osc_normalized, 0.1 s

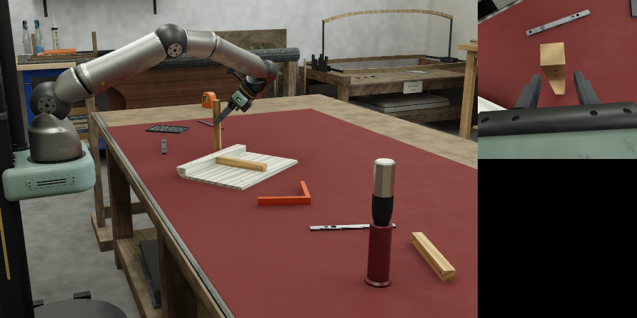R 577 88 108, -62 35 -71, 49 87 0, 48. Base. Camera -19 -1666 496, 34 90 -28, 93 -36 -2

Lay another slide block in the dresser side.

[0.000, 0.000, 0.000, 0.000, 0.000, 0.000, 0.85, 0.000, 0.000, 0.000]
